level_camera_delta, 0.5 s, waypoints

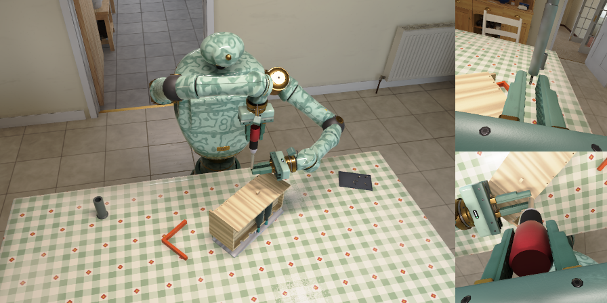R 102 875 1053, 0 100 0, -98 0 -19, 36. L 112 1037 1056, -98 7 -18, -18 0 98, 13. Base. Camera 1318, 1 67 74, 100 -1 0

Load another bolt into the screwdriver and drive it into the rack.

R500499500500500500464 L520504504500500500500 B500500500
